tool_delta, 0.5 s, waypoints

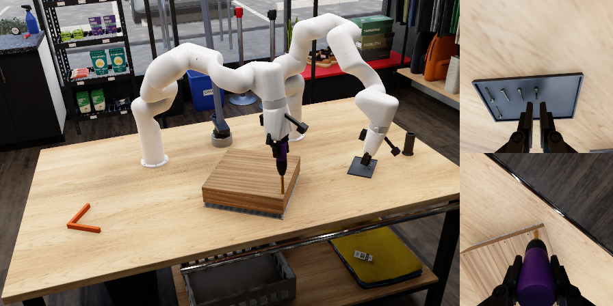R 126 676 1221, 11 99 -9, -61 0 -79, 36. L 504 895 1489, -18 98 11, -52 0 -86, 9. Camera 946, -3 49 87, 100 6 0

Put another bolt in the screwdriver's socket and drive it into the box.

R498501510501498501464 L502500510499500495501
